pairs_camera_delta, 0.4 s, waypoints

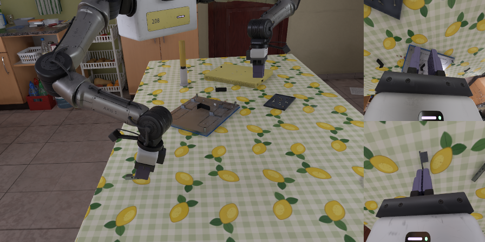R -113 150 838, -26 85 47, 1 -48 88, 1. L 306 -188 1170, 7 93 36, -38 36 -85, 21. Base. Camera 571, -6 -88 -47

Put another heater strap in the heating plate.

R: position x=+59 y=-72 z=+36 rotation rx=+14.9 ry=+15.3 rz=-13.3 grip=-1 | L: position x=-106 y=+24 z=-68 rotation rx=-11.9 ry=+17.6 rz=+3.9 | base forward=+0 left=+0 turn_left=+0.0
